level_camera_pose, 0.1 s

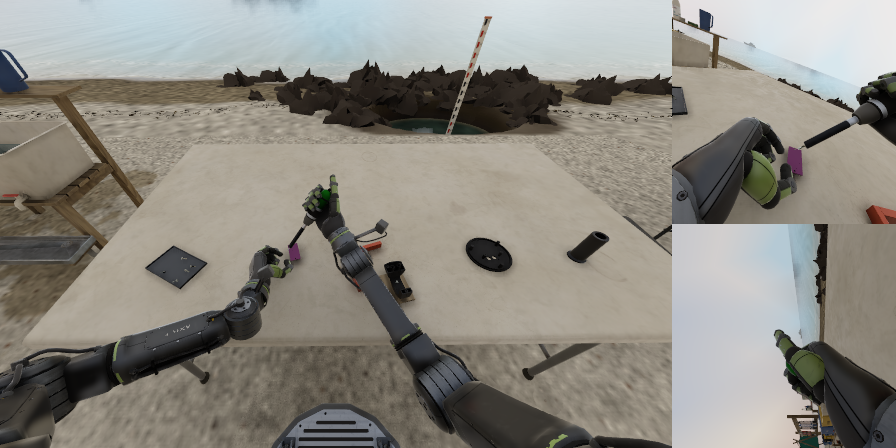R -72 352 480, -68 -71 18, -1 26 97, 0, tips 66 94 80, 22 45 81, 6 36 72, -11 34 69, -29 47 76. L -142 547 408, 56 52 64, 69 14 -71, 7, tips 18 -31 106, 18 -63 108, 6 -43 74, -10 -41 66, -22 -39 60. Base. Head 0 45. Camera 590, 0 71 71, 100 0 0
R482588370432429518499526597000t500500500i500500500m500500500r500500500l500500500 L465637352556552564569514429007t500500500i500500500m500500500r500500500l500500500 B500500500 E500500

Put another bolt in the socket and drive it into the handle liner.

R486582370430431518500524597000t498501500i500500498m500501498r500501499l500501500 L467633351557559558563516424007t501500501r500500499
